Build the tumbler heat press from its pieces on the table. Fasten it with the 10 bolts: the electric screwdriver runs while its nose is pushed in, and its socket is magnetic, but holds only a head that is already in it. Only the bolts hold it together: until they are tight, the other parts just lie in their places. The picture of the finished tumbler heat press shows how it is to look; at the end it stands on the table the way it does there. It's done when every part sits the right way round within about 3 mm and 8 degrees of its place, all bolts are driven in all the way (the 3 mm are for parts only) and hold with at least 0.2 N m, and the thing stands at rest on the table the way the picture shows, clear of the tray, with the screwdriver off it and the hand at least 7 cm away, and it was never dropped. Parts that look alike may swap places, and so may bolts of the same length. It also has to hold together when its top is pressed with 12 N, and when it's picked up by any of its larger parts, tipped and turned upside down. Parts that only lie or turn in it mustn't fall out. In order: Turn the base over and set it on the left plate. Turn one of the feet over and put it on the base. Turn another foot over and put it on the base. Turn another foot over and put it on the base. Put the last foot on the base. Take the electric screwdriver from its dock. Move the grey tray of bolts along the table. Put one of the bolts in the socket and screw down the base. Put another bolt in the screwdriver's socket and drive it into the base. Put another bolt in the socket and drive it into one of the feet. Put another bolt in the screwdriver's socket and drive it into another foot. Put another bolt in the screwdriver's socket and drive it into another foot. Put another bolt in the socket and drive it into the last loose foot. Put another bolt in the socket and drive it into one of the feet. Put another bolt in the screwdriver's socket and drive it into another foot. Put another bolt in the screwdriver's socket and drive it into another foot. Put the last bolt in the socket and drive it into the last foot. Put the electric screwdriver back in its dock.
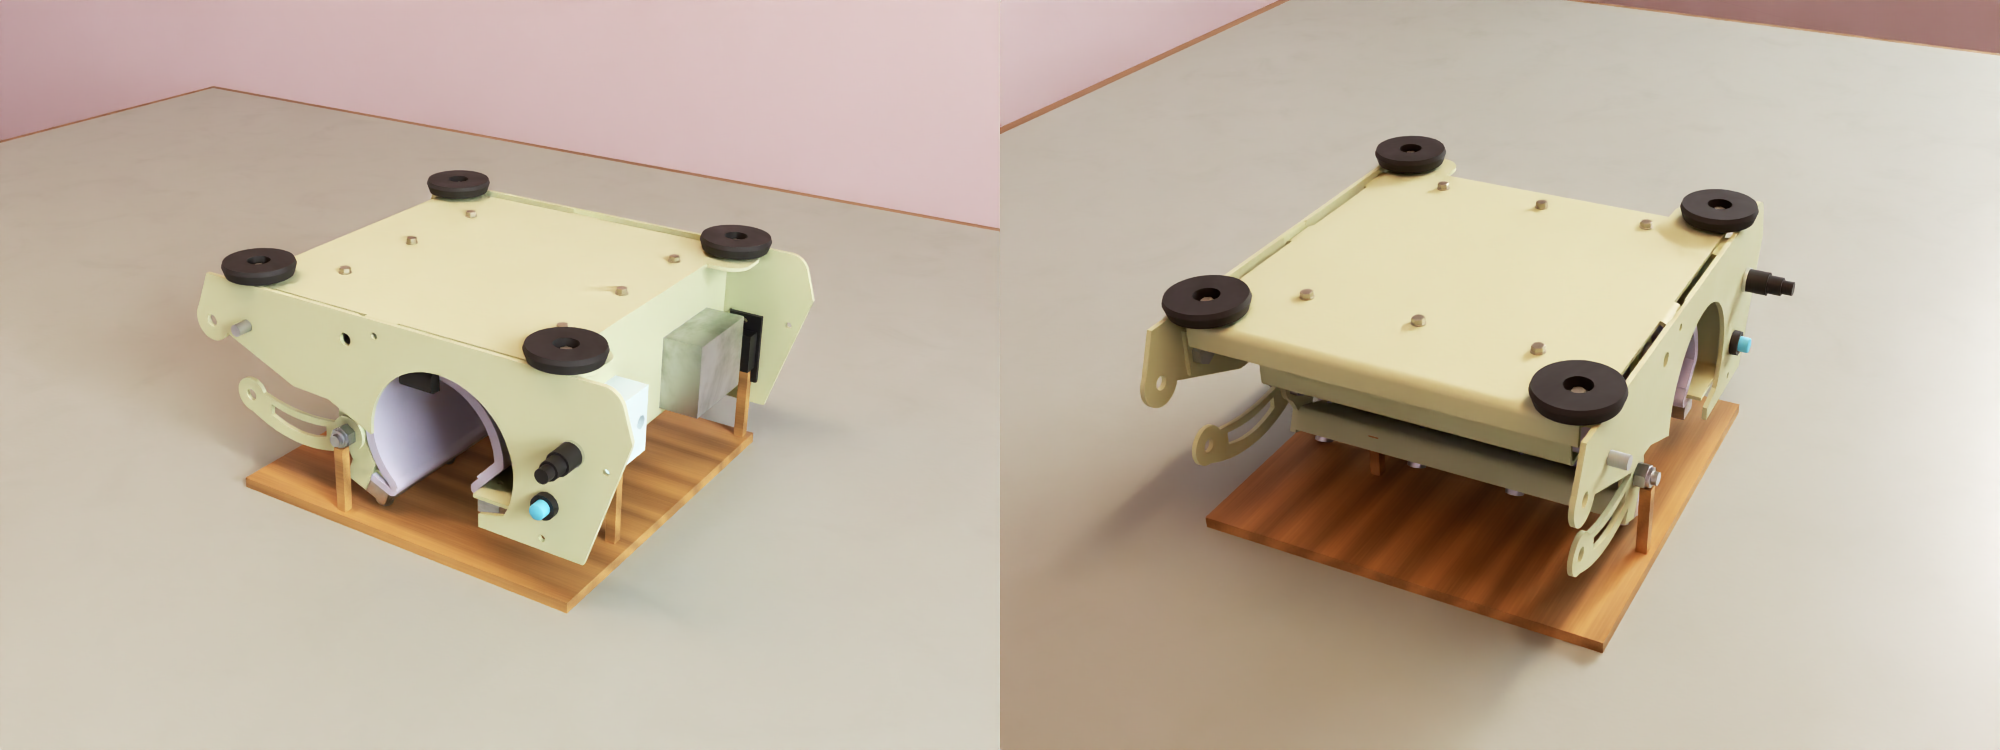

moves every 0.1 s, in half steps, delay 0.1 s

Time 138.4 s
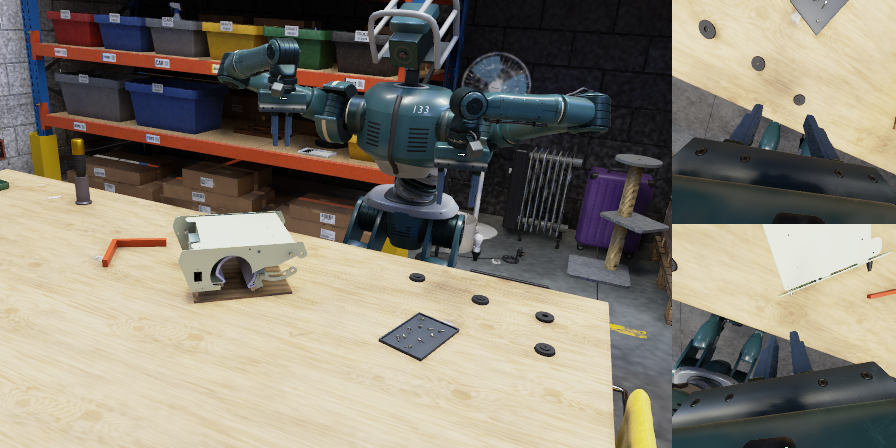C520 R469571590500600500402500480017e430534652 L571591545501600501402501521058e642539566

L546590475500568500500
L544590474499568502500
L540588476499568502500
L539588478500566500500
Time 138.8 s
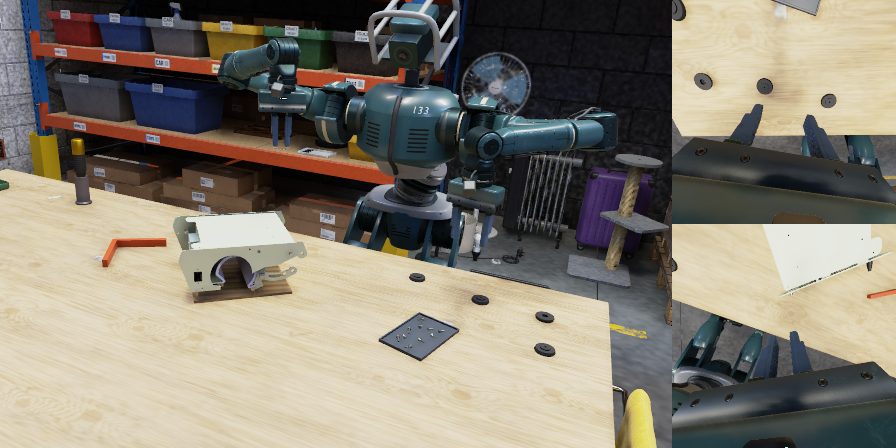C520 R469571590500600500402500480017e430535652 L580610540500600501424500565058e649549568

L538586480498560499500
L533578481498548499500e511520506
L523566487500534500500
L512548491499520502500
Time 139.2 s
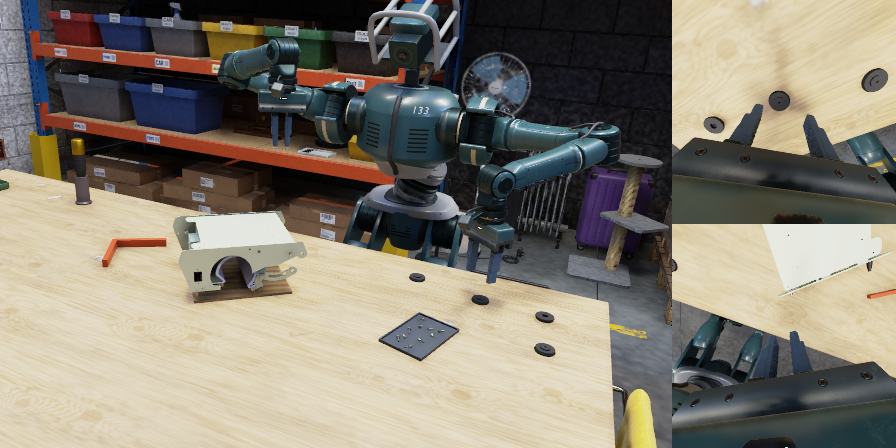C520 R469571590500600500402500480017e430535652 L589630535501600500461500592058e652556569

L505532496
L503516499500502500500
L500506500
hold
